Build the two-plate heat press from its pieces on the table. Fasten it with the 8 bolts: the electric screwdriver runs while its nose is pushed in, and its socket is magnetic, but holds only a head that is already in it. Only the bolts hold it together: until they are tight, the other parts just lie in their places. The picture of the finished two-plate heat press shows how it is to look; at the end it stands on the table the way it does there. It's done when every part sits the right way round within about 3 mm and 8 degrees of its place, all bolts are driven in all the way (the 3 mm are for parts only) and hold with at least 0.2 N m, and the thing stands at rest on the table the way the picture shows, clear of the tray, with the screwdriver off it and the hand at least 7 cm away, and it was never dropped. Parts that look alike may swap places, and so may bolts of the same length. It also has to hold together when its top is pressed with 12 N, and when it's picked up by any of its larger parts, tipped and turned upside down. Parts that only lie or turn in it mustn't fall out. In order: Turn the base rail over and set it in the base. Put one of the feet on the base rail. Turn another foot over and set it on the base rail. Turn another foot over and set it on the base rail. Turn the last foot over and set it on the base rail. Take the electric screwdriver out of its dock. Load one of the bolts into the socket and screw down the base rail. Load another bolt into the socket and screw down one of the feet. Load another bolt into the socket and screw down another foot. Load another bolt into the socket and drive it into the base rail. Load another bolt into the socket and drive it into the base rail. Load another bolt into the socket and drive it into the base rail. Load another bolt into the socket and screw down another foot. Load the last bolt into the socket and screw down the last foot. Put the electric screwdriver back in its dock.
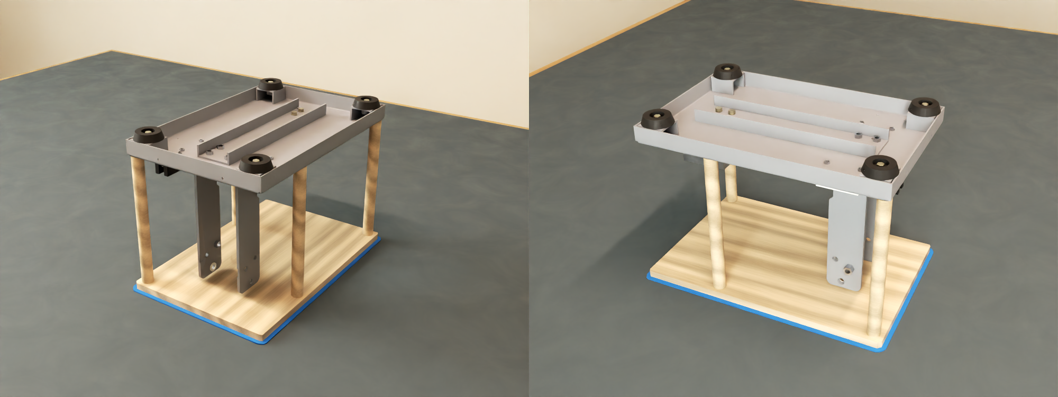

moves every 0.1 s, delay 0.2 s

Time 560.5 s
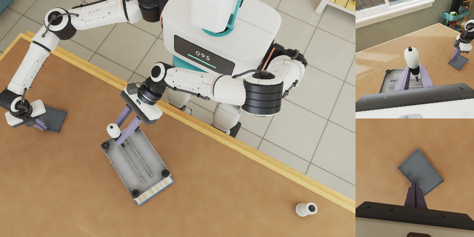C571 R364805348500600500591500542002e403721410 L450742316440562449435501576029e547662319

R499505503
R498502505 L500501499
R498501506 L500503500
R497500507 L500503500
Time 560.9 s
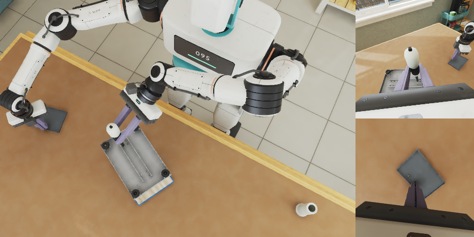C571 R363807349500600500591500541002e403722411 L450742316440562449435501576029e548662319

R497500508 L500503500
R497500508
R498500506
R498500504
